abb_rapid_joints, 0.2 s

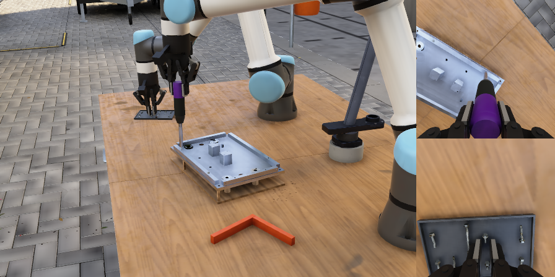R joints -33 16 124 138 90 80, 517 -563 791, -3 1 -100, 92 -40 -3, 11. L joints 38 22 79 100 90 83, 487 -77 1009, 0 0 -100, 71 -71 0, 31. Camera 708 1236 1393, -21 -90 -38, -97 24 -4
T_ROB_R: MoveAbsJ [-33.4,15.6,124.0,137.7,90.4,80.3], vmax, fine, tool0;
T_ROB_R: g_MoveTo 10.7;
T_ROB_L: MoveAbsJ [37.5,21.6,78.6,100.1,90.1,82.6], vmax, fine, tool0;
T_ROB_L: g_MoveTo 31.2;

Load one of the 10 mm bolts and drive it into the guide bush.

T_ROB_R: MoveAbsJ [-33.4,15.7,124.1,138.0,90.4,80.3], vmax, fine, tool0;
T_ROB_L: MoveAbsJ [37.5,21.6,78.6,100.1,90.2,82.5], vmax, fine, tool0;
T_ROB_L: g_MoveTo 0.0;
